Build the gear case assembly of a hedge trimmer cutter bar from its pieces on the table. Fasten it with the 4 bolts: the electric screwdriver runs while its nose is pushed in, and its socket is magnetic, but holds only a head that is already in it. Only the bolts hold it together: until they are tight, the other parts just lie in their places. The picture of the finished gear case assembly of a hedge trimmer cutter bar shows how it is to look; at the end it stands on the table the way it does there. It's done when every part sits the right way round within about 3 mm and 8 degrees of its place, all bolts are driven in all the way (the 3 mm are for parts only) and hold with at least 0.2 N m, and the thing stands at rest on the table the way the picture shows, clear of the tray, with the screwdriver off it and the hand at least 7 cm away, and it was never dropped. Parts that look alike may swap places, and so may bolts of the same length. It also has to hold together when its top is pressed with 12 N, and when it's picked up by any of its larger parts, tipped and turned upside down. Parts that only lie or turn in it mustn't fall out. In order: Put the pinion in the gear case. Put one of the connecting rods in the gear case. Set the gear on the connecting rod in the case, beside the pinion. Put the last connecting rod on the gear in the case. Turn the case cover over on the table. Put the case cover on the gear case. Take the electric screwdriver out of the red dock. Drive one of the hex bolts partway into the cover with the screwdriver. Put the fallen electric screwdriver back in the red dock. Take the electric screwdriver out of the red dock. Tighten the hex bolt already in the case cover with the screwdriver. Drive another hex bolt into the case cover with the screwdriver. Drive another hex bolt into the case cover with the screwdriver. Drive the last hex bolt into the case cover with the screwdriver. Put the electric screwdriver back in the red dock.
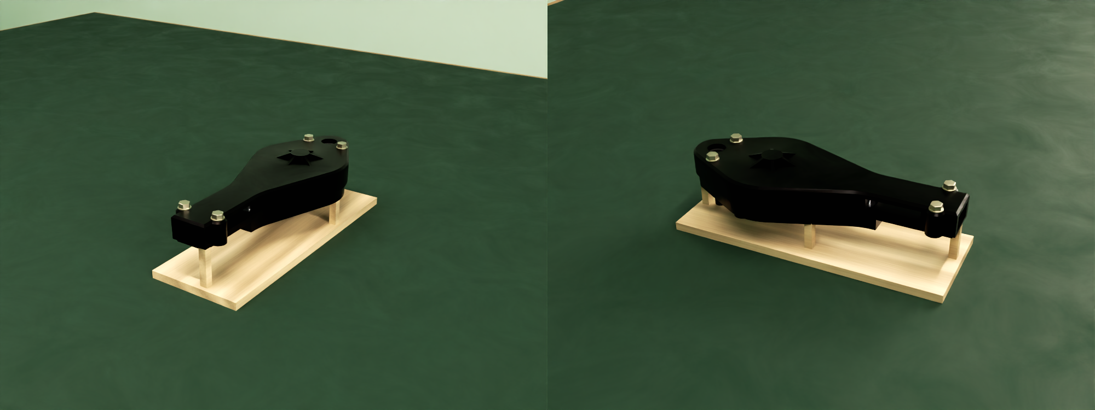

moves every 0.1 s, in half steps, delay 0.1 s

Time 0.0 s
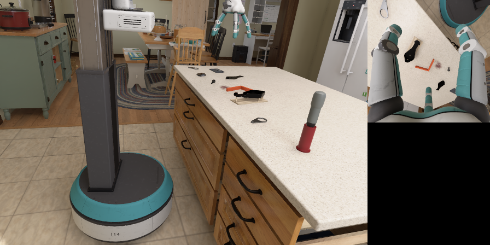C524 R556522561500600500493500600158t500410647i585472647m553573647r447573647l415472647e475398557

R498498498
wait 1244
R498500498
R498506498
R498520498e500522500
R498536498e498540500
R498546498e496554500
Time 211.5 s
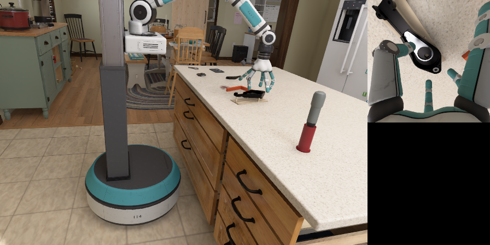C524 R605587571500600500591500541096t500444647i613463629m533545647r467545647l388463629e525462579

R516504503
R530508502
R540512504
R534516504
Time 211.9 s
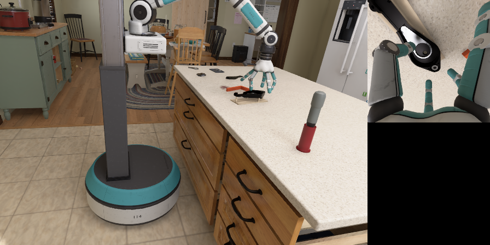C524 R610589572500600500591500541096t500444647i613463629m533545647r467545647l388463629e528468580

R520520505
R508520502
R502518498
R502510494
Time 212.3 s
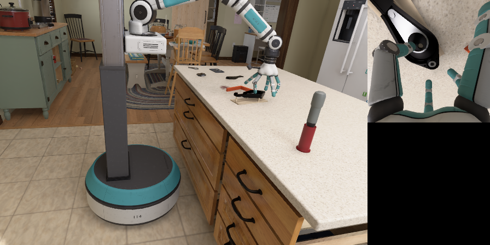C524 R615593572500600500591500541096t500444647i613463629m533545647r467545647l388463629e531473580

hold
R498496498
R494490502
R492480502
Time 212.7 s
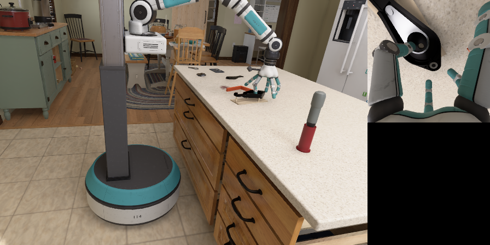C524 R615594572500600500591500541096t500444647i613463629m533545647r467545647l388463629e531473580

R490472501
R474470497
R454476495
R456482492
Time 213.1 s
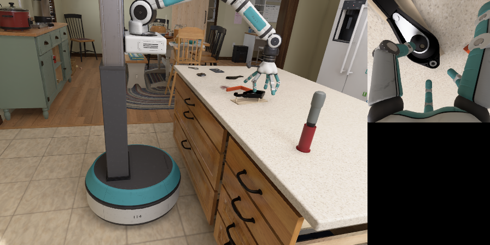C524 R611589572500600500591500541096t500444647i613463629m533545647r467545647l388463629e527465580

R468490494
R484496497
hold
hold
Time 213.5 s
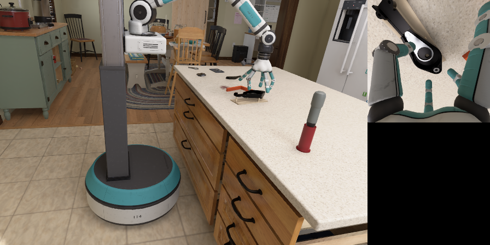C524 R605587571500600500591500541096t500444647i613463629m533545647r467545647l388463629e525462579

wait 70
Rt500499500
Rt500492502m505506502r496506502
Rt500480502m512516502r488516502
Rt500474501m516522500r483523500
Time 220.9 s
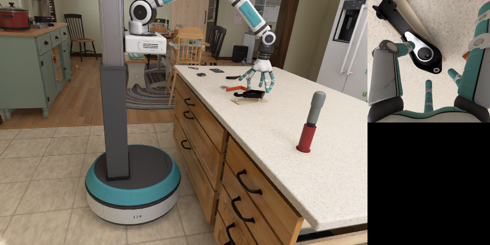C524 R605587571500600500591500541111t500436649i613463629m537551649r463551649l388463629e525462579

Rt500477499m515521498r486519499
Rm510514498r490514498
Rt500490498
hold
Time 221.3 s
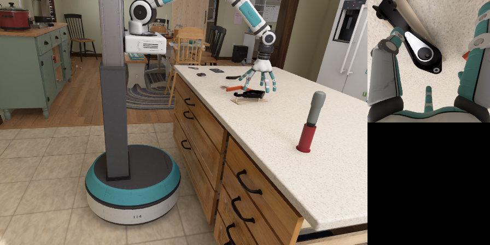C524 R605587571500600500591500541158t500413648i613463629m553572647r448572647l388463629e525462579

Rt500497499
hold
hold
R498494500t500504500m498498500r502498500
R498484502500498500500t500507500m496495500r504495500
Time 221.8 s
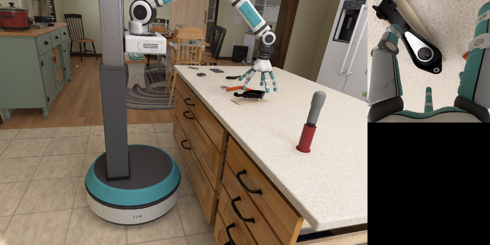C524 R605587571500600500591500541158t500410647i613463629m553573647r447573647l388463629e525461579

R493480512500494500500t500510500m495493500r505493500
R480484537500484500500t500510500m494492499r506492499
R467490560500474498500t500509500m494492499r506492499
R458492576500468500500t500507500m494492500r506492500
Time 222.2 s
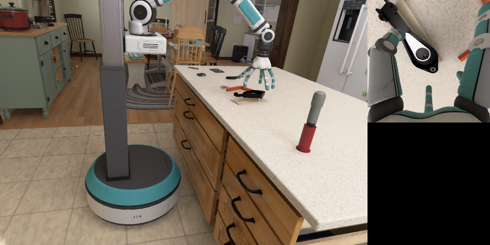C524 R603584576500600500587500549142t500422647i613463629m546564647r454564647l388463629e522457583

R454496581500464500500t500505500m494492500r506492500
R452500583500464500500t500505500m494491500r506491500
R452502583502464500500t500506500m493491500r506491500
R453500585502464500500t500507500m493491500r506491500
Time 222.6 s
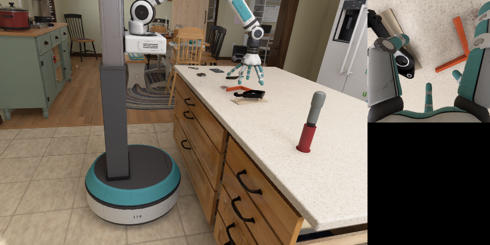C524 R593584594501600500571500570121t500429647i613463629m539554647r461554647l388463629e518450592

R453500585500466502500t500508500m493491500r507491500
R454498583500466502500t500508500m493490500r507491500
R456498581502464500500t500508500m493490500r507491500
R454498581502464500500t500508500m493490499r507490500
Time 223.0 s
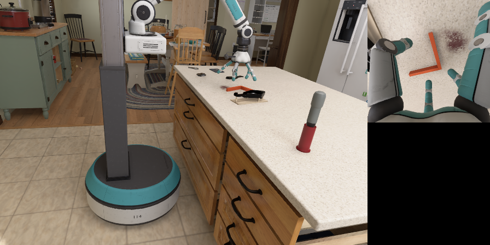C524 R583584613500600500550500587097t500438647i613463629m531543647r468544647l388463629e513447601

R448498581500464500500t500508500m493490495r507490496
R448496583500464500500t500509500m493490491r507490492
R450494583502466500500t500510500m494491489r507491489
R454498583502466502500t500511498m494492490r506491489
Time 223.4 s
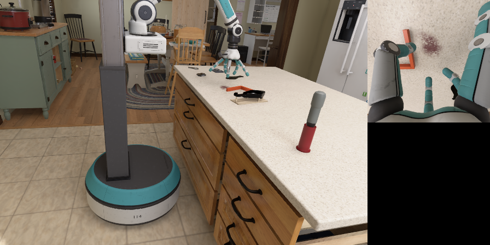C524 R573584632501600500524500597070t500448647i613463629m522531641r477532642l388463629e508444610

R456500583502464502500t500511494m498497494r503496494
R455502585502464500500t500511490m498497497r502497496
R453500587500464500500t500511488m498497499r502497499
R455498587500464500500t500511491
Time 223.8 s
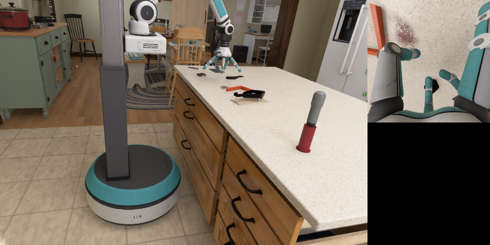C524 R563584651500600500497500600051t500463640i613463629m519525633r482525633l388463629e504444619

R457496587502466500500t500507497i499500501m497496498r502497498l501500501
R456496583502466502500t500509497i495502505m493491494r506492494l505502504
R456496579502464502500t500515492i494502505m490486490r510486490l506502505
R454498577502464500500t500515489i494502505m491487491r510486490l506502505
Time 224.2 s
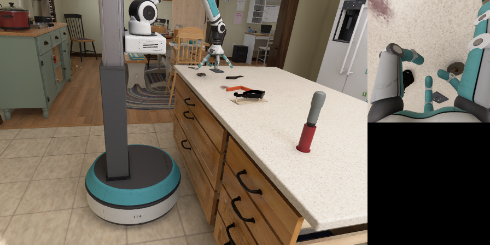C524 R553584670500600500471500596033t500474633i611464631m514519629r485520630l390464632e499445628

R452500579500464500500t500497502i501500499m503505505r497504505l496499497
R454500581500464500500t500489506i506498495m508511508r492511508
R460510572502470500500
R473534552502478500500t500494502
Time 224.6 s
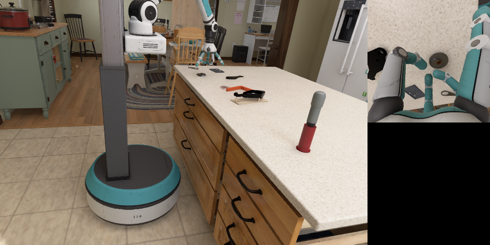C524 R544584688500600500446500584032t500475632i611464631m514519631r486519631l388464630e495449637

R486548529502488500500
R495542510
R498524500
hold
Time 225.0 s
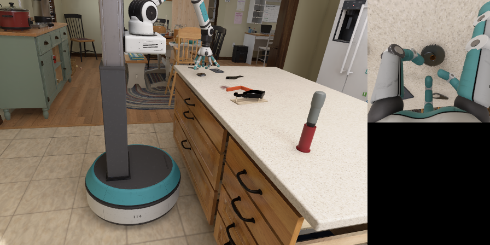C524 R541594694500600500440500580041t500471633i613463629m516523632r483523633l387464629e496455642

hold
hold
R498498498
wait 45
R498500498500498500500
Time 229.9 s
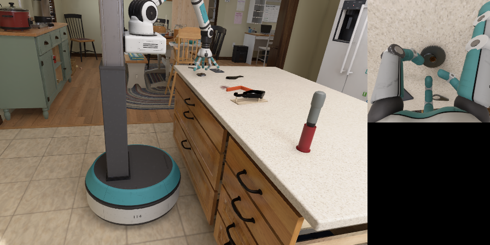C524 R541594693500600501440499580041t500471633i613463629m516523632r483523633l387464629e496455642

R496508498500494500500
R494518498500492500500
R496528500500490500500
R496532500500492500500
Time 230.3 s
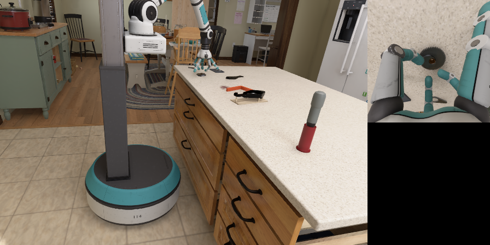C524 R540598694500600500435500576041t500471633i613463629m516523632r483523633l387464629e497457643

R498528500500496500500
R498522498
R498514498
R498508498
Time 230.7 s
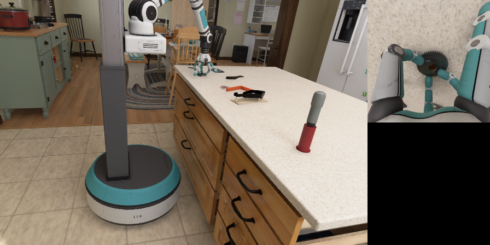C524 R540604694500600500434500575041t500471633i613463629m516523632r483523633l387464629e499461645

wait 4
Rm500501501
hold
Rr500500501
hold
Rt500500501
Rt500502501m499499501r501499501
R500504496t500503499m498498499r502498499
R502508496500500498500t500508496i497501503m496494496r504494496l503501502
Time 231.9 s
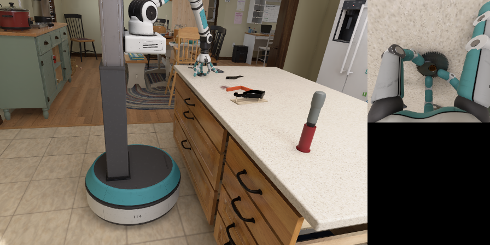C524 R540604694500600500434500575038t500473632i613463629m516522632r484522632l387464629e499461645

Rt500511493i494502506m493491494r507490494l506502505
Rt500510494i493502506m494492495r506491495l506502505
Rt500509495i493502506r505493496l506502505
Ri494502505l506502505
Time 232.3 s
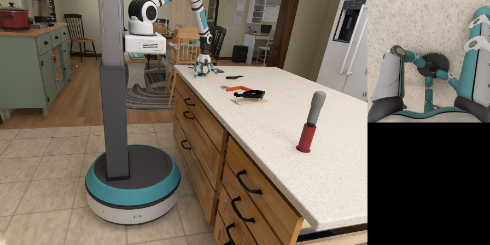C524 R540604694501600500434500575032t500476630i607465635m514520630r486519630l393466635e499462646

Ri494502505l506502505
Rm494492496l506502504
Rl506502504
Ri498501501l505501503
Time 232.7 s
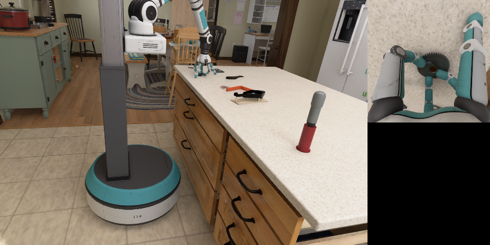C524 R540604694501600500434500575032t500476630i601467639m514520630r486519630l401468640e499462646

Rl506502503
hold
Ri496501502l504501502
Ri495502503l505502502
Ri494502503l505502503
Ri495502503
Rl504501502
R498500496t500510494i495502503
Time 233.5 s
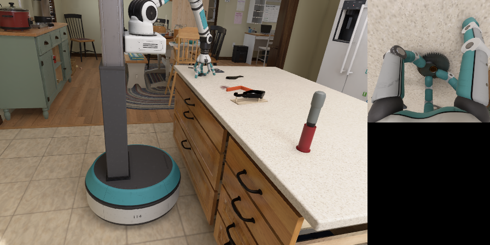C524 R540604694501600500434500575032t500476631i595469642m514519630r486519630l407470644e499462646

R500494496i496501502l503501501
R500482496m495492495l503501501
R502470498
R500452498i497501501
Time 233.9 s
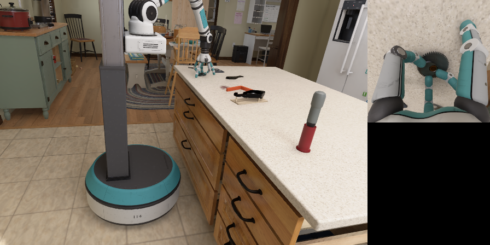C524 R541601694501600500434500575031t500477631i592470644m514520632r486519631l411471645e498459644

R500436494
R507428478
R518432457
R533456436500500502500
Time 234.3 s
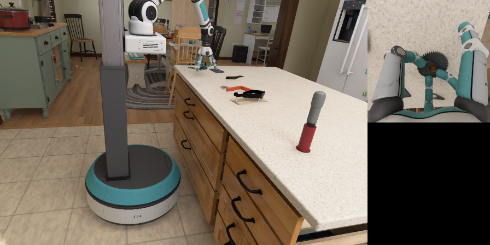C524 R542588689501600500434500575031t500477631i589471645m514519632r486519631l411471645e495450638

R542484420t500509494m494491494
R545498409498500502500m494491493
R547496405
R547496405r505494496
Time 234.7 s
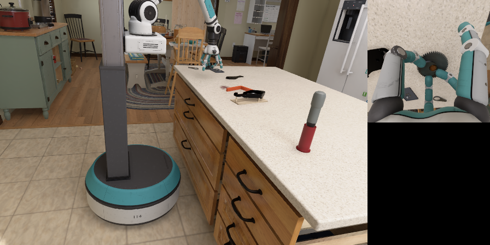C524 R552586670499600500434500575031t500477631i589471645m514519632r486519631l411471645e500446628

R547494407498498500500
R547492409498498502500
R547492409
R547494411
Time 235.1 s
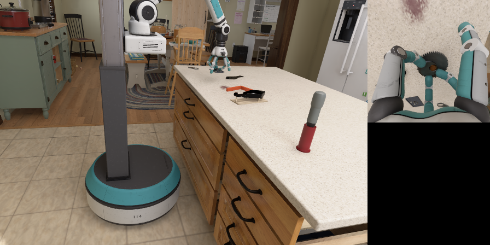C524 R563585650498600500433499574031t500477631i589471645m514519632r487519631l411471645e505445618

R547496411498498500500
R547494409
R547494405
R545496403
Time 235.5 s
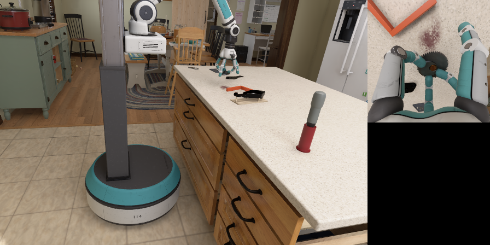C524 R574585631498600499433499574031t500477631i589471645m514519632r487519631l411471645e510446609

R545498405500500502500
R547498407498498502500m494491492
R547498407
R549498407
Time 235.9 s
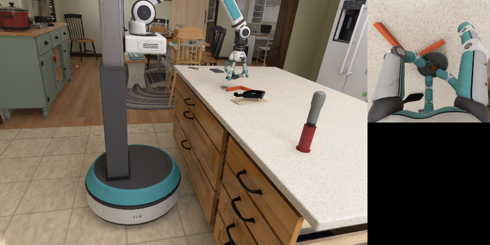C524 R584585610497600499432499573031t500477631i589471645m514519632r487519631l411471645e516449599

R549500407
R549502407
R547504409498498502500
R547502409
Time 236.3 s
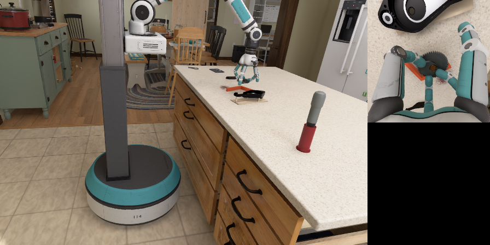C524 R595586590496600498431498573031t500477631i589471645m514519631r487519631l411471645e521455589

R547498411
R542496420
R532496432
R520504461
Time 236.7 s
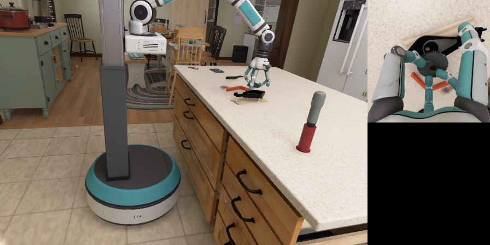C524 R604586572495600498431498573031t500477631i589471645m514519631r487519631l411471645e526462581

R509512485
R502510500
R500502500
hold
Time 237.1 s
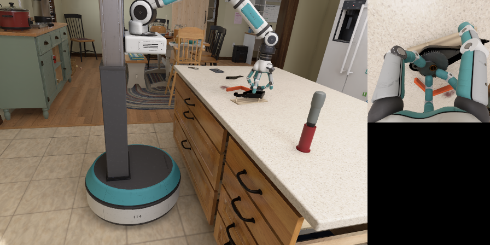C524 R606588571496600498431499573031t500477631i589471645m514519631r487519631l411471645e527465580

hold
Rr505495497
hold
hold
R498496500
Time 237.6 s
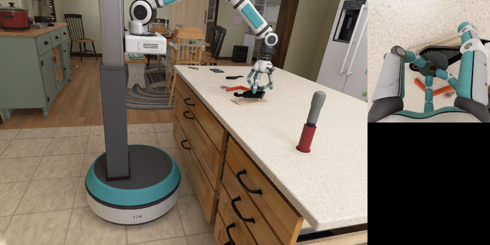C524 R606588571496600498431499573031t500477631i589471645m514519631r487519632l411471645e527465580

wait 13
Rr504494496
hold
hold
hold
hold
hold
hold
hold
hold
hold
hold
hold
R498498500
R498504502496500502500
